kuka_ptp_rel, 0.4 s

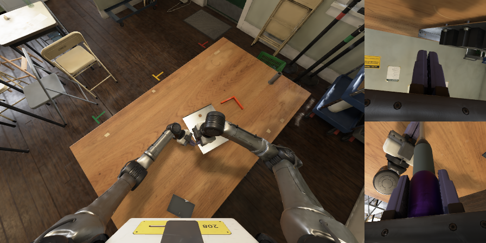R joints 35 31 -57 124 57 -101 144, 361 -85 285, -8 21 -97, -95 -32 0, 36. L joints 20 2 -41 62 72 -79 80, 371 -70 70, -43 -71 -55, 86 -51 0, 2. Torso joints 521. Base. Head 0 69. Camera 216 0 884, 36 0 -93, 0 -100 0

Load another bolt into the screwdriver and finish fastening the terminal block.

R: PTP_REL {A1 -0.39, A2 -0.22, A3 -0.43, A4 -0.66, A5 -0.76, A6 0.62, A7 -0.40}
R: GRIP(0.1)
L: PTP_REL {A1 -0.05, A2 0.09, A3 0.01, A4 0.29, A5 -0.01, A6 -0.08, A7 0.18}
L: GRIP(0.0)
